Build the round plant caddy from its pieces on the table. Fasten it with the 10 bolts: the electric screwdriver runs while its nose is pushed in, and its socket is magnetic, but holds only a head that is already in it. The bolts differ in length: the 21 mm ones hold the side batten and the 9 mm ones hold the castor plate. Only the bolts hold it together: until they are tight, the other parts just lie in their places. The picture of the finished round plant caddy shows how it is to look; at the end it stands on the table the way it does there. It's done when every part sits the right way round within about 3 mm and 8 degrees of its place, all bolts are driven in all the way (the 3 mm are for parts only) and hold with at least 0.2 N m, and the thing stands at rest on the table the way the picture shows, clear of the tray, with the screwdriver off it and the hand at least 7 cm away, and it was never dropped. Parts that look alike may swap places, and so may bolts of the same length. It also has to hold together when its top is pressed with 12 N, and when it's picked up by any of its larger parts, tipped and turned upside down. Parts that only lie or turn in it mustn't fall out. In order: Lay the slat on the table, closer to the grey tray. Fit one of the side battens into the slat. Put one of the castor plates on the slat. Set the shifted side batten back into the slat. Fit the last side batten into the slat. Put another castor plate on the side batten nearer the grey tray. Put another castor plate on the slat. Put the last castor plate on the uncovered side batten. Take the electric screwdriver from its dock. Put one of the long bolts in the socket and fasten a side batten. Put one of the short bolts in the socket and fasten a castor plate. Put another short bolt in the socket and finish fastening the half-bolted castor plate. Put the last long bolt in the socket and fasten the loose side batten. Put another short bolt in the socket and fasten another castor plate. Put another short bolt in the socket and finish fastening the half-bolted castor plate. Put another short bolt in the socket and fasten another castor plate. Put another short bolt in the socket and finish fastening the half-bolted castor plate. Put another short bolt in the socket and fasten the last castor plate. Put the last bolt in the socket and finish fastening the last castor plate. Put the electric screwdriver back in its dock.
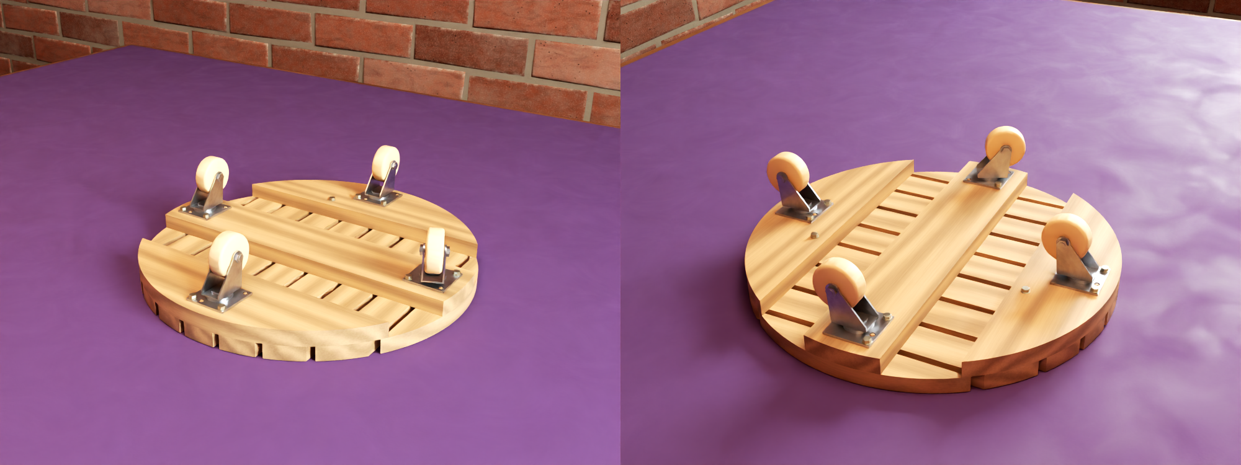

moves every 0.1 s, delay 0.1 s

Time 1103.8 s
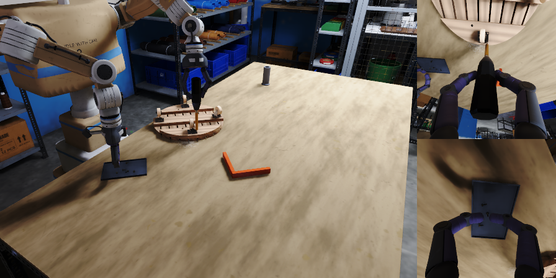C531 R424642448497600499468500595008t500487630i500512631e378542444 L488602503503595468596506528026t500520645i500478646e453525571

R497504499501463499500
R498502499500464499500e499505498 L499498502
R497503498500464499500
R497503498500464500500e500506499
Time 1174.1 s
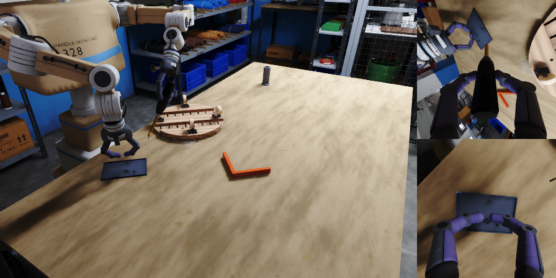C531 R426640455493596526595499531008t500487630i500512631e381550446 L461602496492574434540563566026t500520645i500478646e469544595

R498500504492466495500 L528489508522510479500
R498499504494465495500 L524495508520509481500
R498500505495465495500 L518501507517507484500
R499500505496466495500 L513505505513505487500
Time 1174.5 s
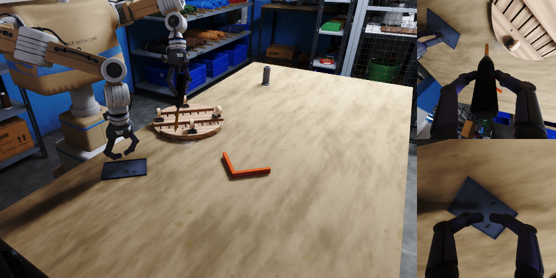C531 R426640455489599510565499576008t500487630i500512631e384545450 L475598500508592462565524572026t500520645i500478646e459527578

R498501504497465495500 L508507504508504491500
R499501504498465496500 L504506503504502495500
R499501504499465496500 L501505503
R499501504500464497500 L500503503
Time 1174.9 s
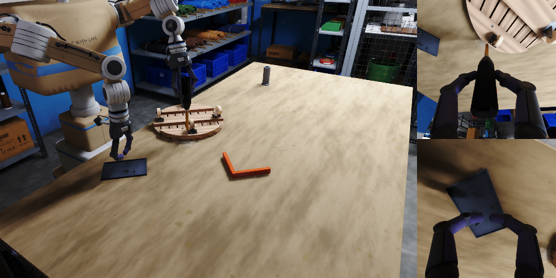C531 R427642456494600501518500598008t500487630i500512631e383542450 L479601501518595473571506570026t500520645i500478646e453527569

R498502504500464497500
R499502504500465498500e499502499
R499502503501465498500 L499498502e497500496
R499503503501465499500e500506498
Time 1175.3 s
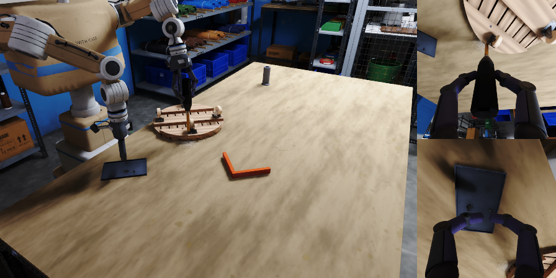C531 R428643458498600499464501593008t500487630i500512631e383540449 L479603502519595473571506570026t500520645i500478646e453528569

R499502503500464499500
R498505503500465500500e501508500
R500502503501465499500 Le498498496
R499503503501466500500e502507500
